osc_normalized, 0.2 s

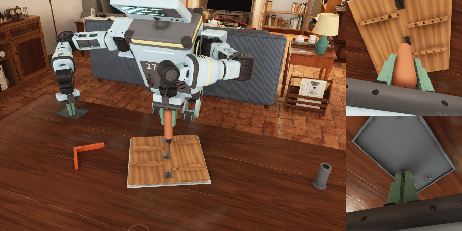R 385 -419 18, 2 5 -100, -86 51 0, 4. L 563 201 193, 1 0 -100, 1 -100 0, 32. Base. Camera 1484 552 784, -82 -29 -50, -34 94 1

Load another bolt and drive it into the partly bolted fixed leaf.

[-0.025, -0.007, -0.002, 0.000, 0.000, 0.000, 0.87, 0.000, 0.000, 0.000, 0.000, 0.000, 0.000, 0.99, 0.000, 0.000, 0.000]
